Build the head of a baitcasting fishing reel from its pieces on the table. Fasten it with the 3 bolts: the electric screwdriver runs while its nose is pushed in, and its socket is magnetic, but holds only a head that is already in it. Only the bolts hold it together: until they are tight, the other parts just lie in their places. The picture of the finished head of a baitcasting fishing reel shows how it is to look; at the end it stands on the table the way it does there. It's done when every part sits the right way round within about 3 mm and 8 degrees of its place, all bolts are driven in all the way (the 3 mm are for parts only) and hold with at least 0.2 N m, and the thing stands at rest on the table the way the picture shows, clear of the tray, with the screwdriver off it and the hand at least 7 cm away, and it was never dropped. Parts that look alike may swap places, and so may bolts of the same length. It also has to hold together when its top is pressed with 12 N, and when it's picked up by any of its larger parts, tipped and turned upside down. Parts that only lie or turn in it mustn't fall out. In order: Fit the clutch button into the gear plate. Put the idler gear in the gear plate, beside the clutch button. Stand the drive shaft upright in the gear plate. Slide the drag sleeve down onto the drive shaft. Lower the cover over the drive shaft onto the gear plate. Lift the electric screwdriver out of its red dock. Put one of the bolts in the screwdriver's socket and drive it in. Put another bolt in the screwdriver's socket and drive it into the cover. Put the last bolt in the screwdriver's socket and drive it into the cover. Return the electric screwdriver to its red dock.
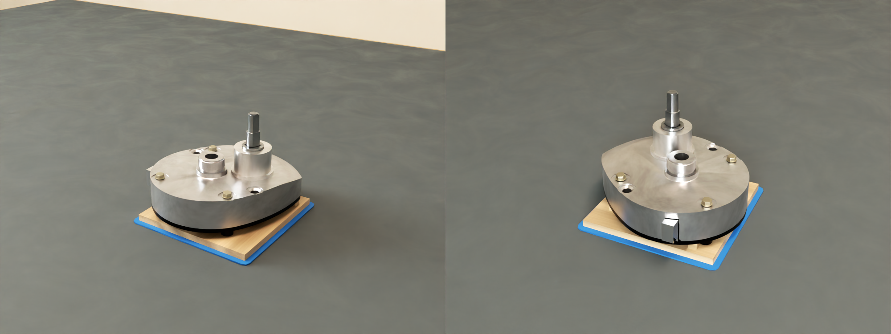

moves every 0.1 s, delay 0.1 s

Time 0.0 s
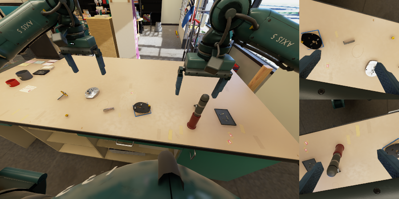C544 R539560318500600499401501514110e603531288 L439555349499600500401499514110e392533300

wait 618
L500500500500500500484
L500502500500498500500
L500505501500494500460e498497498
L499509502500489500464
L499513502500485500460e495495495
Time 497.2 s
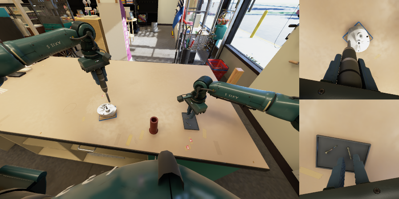C544 R558621343500600500467500594018e608553288 L441577362499600500436499423032e398532301

hold
L499499500
L500501500
L500502500
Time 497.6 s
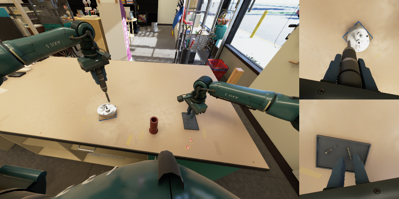C544 R558621343500600500467500594018e608553288 L441576362499600500436500423032e398531301

L500502500
L500503500
L500504500
L500504500
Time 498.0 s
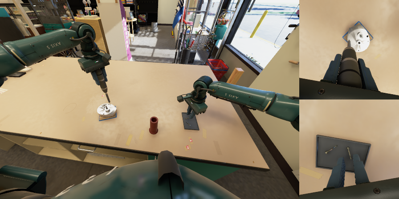C544 R558621343500600500467500594018e608553288 L441578362499600500436500423032e398532301

L501505499
L501505499
L500504500
L500504499
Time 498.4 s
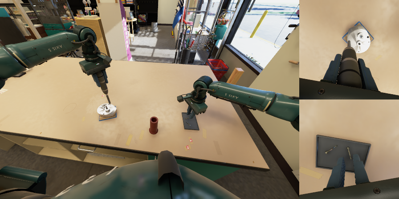C544 R558621343500600500467500594018e608553288 L441580362499600501436500423032e397533301

L500504499
L500504499
L500503500
L500499500
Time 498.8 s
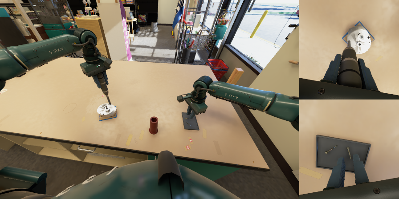C544 R558621343500600500467500594018e608553288 L441582361499600501436500423032e397534301

hold
hold
hold
hold
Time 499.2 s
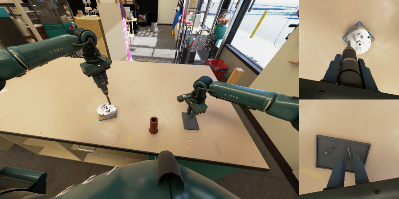C544 R558621343500600500467500595018e608553288 L441582361499600501436500423032e397534301

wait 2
L500500499
L500502499
L500504499
L500506500
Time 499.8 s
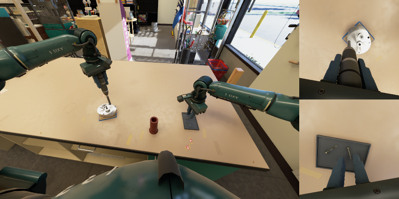C544 R558621343500600500467500594018e608553288 L441582361499600501436500423032e397534301

L500506500
hold
L499505499
L499506499
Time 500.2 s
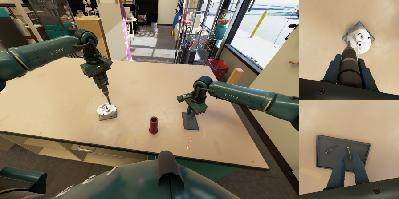C544 R558621343500600500467500595018e608553288 L441583362499600501436500423032e397534301

hold
L500506500
hold
hold
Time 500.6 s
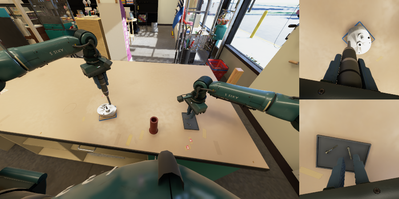C544 R558621343500600500467500594018e608553288 L441583362499600501436500423032e397534301

L499506499
hold
hold
L500506500
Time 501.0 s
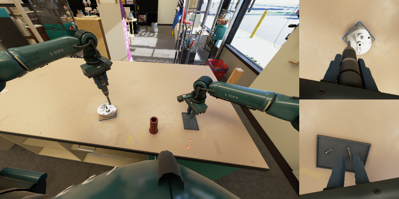C544 R558621343500600500467500594018e607553288 L441583362499600501436500423032e397534301

hold
hold
L499507499
hold
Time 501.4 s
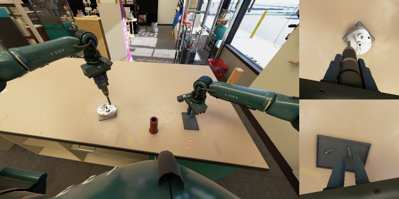C544 R558621343500600500467500594018e607553288 L441583362498600501436500423032e397534301

hold
L500506500
hold
hold
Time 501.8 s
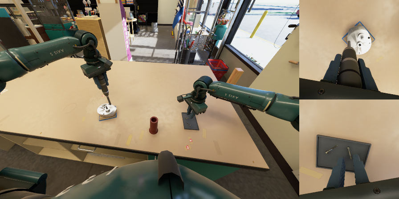C544 R558621344500600500467500594018e608553288 L441583362499600501436500423032e397535301

L499506499
hold
L499507500
hold
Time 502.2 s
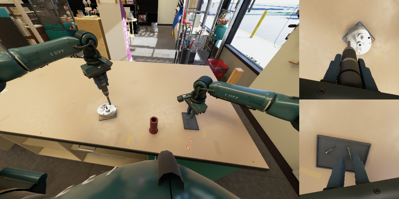C544 R558621343500600500467500594018e608553288 L441583362499600501436500423032e397535301

hold
L500506499
hold
hold
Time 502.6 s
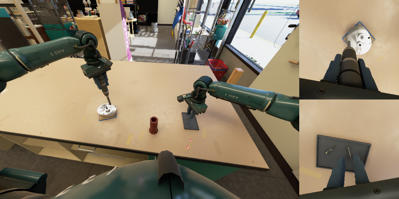C544 R558621344500600500467500594018e607553288 L441584362499600501436500423032e397535301

L499506500
hold
L500507499
hold
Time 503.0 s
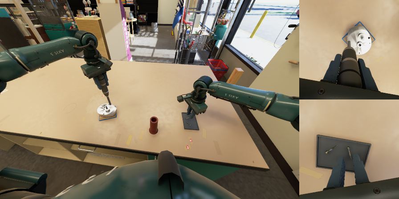C544 R558621343500600500467500594018e607553288 L441584362499600501436500423032e397535301

hold
L499506500
hold
hold
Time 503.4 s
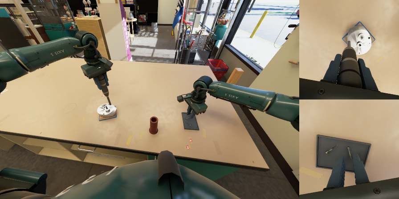C544 R558621344500600500467500595018e607553288 L441584362498600501436500423032e397535301

L500507499
hold
hold
L499506500
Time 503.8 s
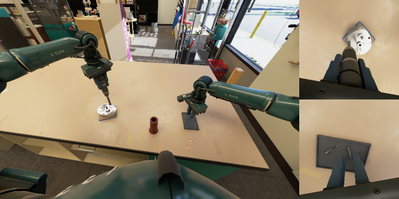C544 R558621344500600500467500594018e607553288 L441584362498600501436500423032e397535301

hold
hold
L500507499
hold
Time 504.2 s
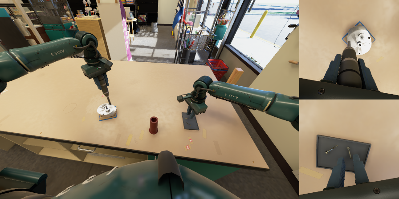C544 R558621343500600500467500595018e608553288 L441584362499600501436500423032e397535301

hold
hold
hold
hold
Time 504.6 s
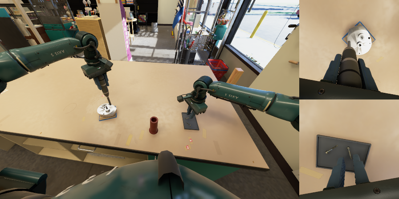C544 R558621344500600500467500594018e608553288 L441584362498600501436500423032e397535301

hold
hold
hold
hold
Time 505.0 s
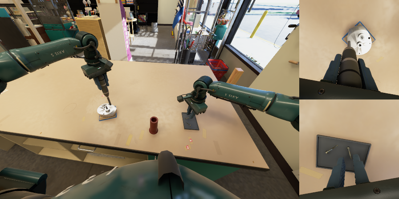C544 R558621343500600500467500595018e608553288 L441584362498600501436500423032e397535301

hold
L499507500
hold
hold
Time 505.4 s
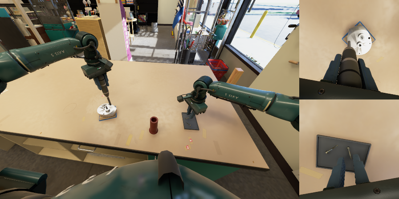C544 R558621343500600500467500594018e608553288 L441584362499600501436500423032e397535301

hold
L500506499
hold
hold
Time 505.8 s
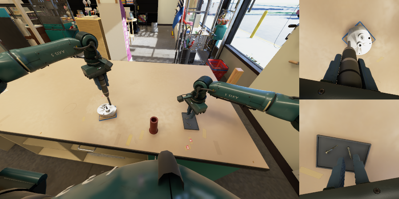C544 R558621344500600500467500594018e607553288 L441585362499600501436500423032e397535301

L500507499
hold
hold
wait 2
Le505548503
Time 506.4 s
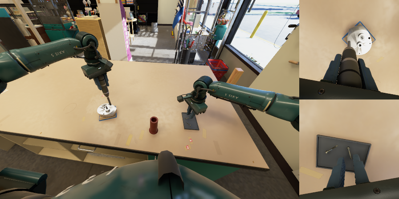C544 R558621344500600500467500594018e608553288 L441585362498600501436500423032e397535301

hold
hold
hold
hold
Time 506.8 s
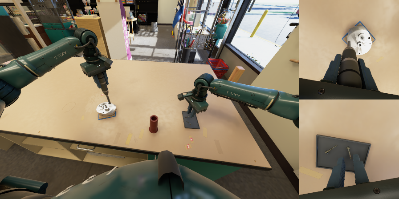C544 R557621347500600500469500595018e605554290 L440584367498600501434500425032e396546309

hold
hold
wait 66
L499506500
hold
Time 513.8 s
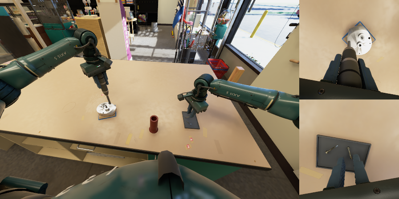C544 R557621347500600500469500595018e605554290 L440585367498600501434500425032e396546309

L499504499
L499502499
L500497499
L502492499
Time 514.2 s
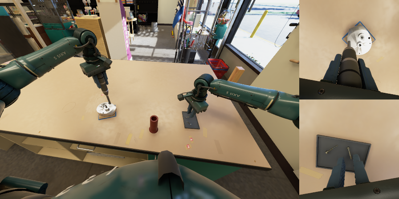C544 R557621347500600500469500595018e605554290 L440584367499600501434500425032e396546309

L507486496
L513478493e505488504
Re500500500 L519475492499500499500e506481505
L524475490e508476505
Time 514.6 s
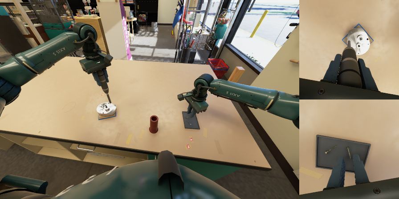C544 R557621346500600500469500595018e605554290 L443579366499600501434499425032e397544309

Re501503500 L529473488e510473506
L535469486500500500500e514470507
L537471485e517470507
L537474485e519471506
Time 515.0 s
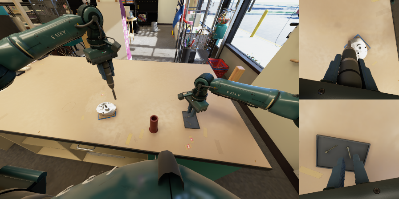C544 R557620347500600500469500595018e605553290 L455567361499600500434499425032e402532312

L536473486499500500500
L534473487e522476505
L528479488e518476501
L523483490
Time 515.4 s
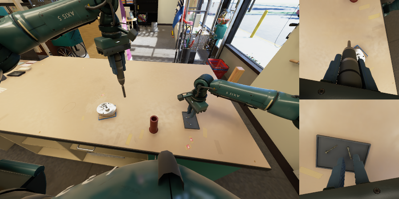C544 R557622347500600500469500595018e605554290 L471557354499600499434498425032e411522315

L516488492
L510491496
L504495498
hold
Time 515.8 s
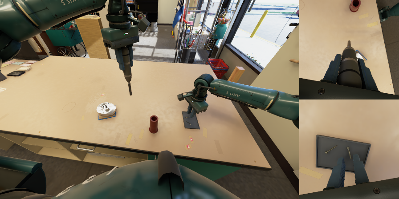C544 R557621347500600500469500595018e605554290 L478551351499600499434499425032e416516315

hold
hold
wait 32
R500500500500500500493
R500501500
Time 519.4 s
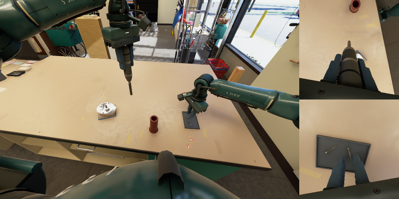C544 R557621347500600500469500595018e605554290 L478551351499600499434499425032e416516315

R500503500500500500494
R500504500
R499505500
R499505501
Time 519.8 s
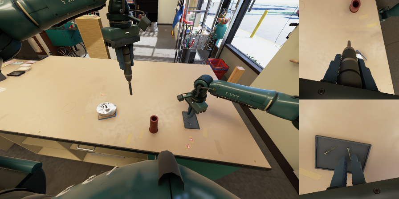C544 R557623347500600500469500595010e605555290 L478551351499600499434499425032e416516315

R499505501
R499504501
R500504500
R500505500
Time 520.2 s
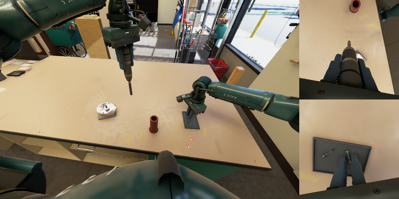C544 R557625347500600500469500595010e604556291 L478551351499600499434499425032e416516315

R501505500
R500505500
R500505500
R500504500
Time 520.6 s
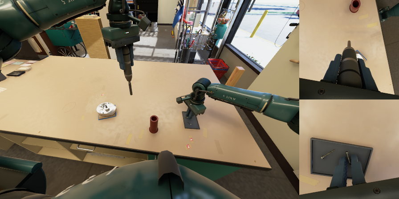C544 R557627347500600500469500595010e604557290 L478551351499600499434499425032e416516315

R500500500
hold
hold
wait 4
R500500500500500500497
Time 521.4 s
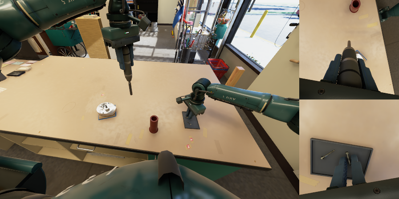C544 R557627347500600500469500595010e604557291 L478551351499600499434499425032e416516315

R501500500500500500497
R501500500500500500497
hold
R500499500
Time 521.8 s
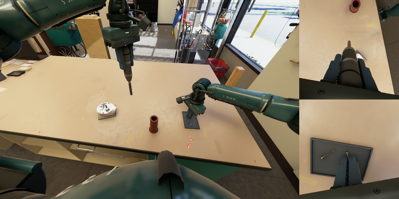C544 R557627347500600500469500595002e604557290 L478551351499600499434499425032e416516315

R500495500
R500489500500500500497
R500483499
R500481499
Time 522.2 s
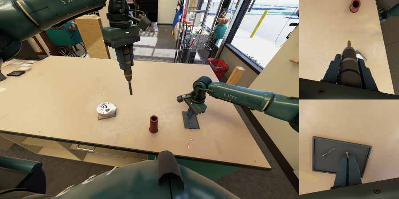C544 R557624347500600500469500595002e604556290 L478551351499600499434499425032e416516315

R500485500500500500504
R499491500
R499496500
R500498500
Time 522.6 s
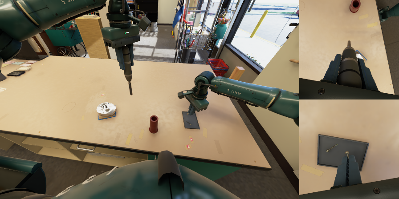C544 R557618347500600500470500595002e605553290 L478551351499600499434499425032e416516315

hold
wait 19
R497499500500500502500 L500498500
R493498500499500504500 L500497501e500495498
R486496501497500508500 L500496501
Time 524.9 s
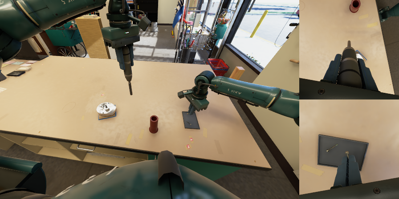C544 R556618347499600500469500595002e605553290 L478550351499600499434499425032e416516315

R477494502495500512500 L500496501e501492497
R469492501494500517500 L500496502
R462490501492500522500 L500496502
R457488501491500525500
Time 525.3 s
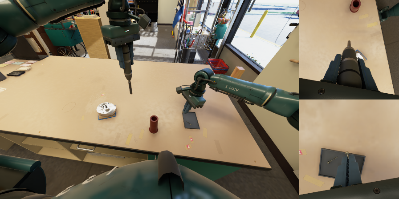C544 R547616347482598493469501595002e603555292 L478549352499600499434499425032e417513314

R454486502491500526500
R452484502491500527500 L500499500
R453482503490500527500
R453481503490500528500
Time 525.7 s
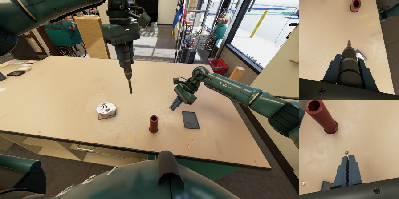C544 R528609348446582481469502595002e596562295 L478549352499600499434499425032e417513314

R454481503491500528500
R455482503491500527500
R455482502490500527500
R457482501491500526500
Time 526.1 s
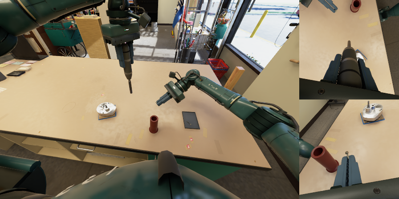C544 R508601350419550471467502595002e584570298 L478549352499600499434499425032e417513314

R460483501492500524500
R463485501493500520500
R467488499494500516500
R474492498496500510500
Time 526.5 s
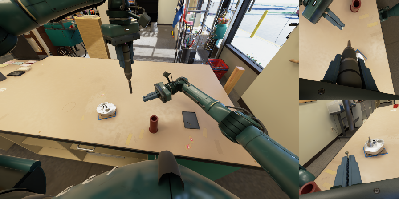C544 R490594351407515466466502594002e568576299 L478549352499600499434499425032e417513314

R481496497498500505500
R487497498499500503500
R491499499
R495500499
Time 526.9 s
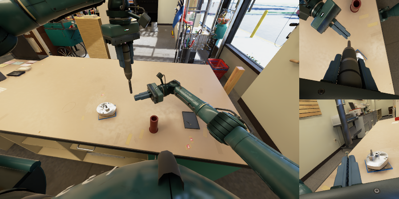C544 R481591350406503466466502594002e560578300 L478549352499600499434499425032e417513314

hold
hold
hold
hold
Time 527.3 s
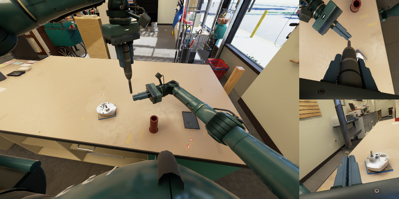C544 R480591350406503466466502594002e559578300 L478549352499600499434499425032e417513314

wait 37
L501499500
L501500499
L502501499
L503502498
L504502498
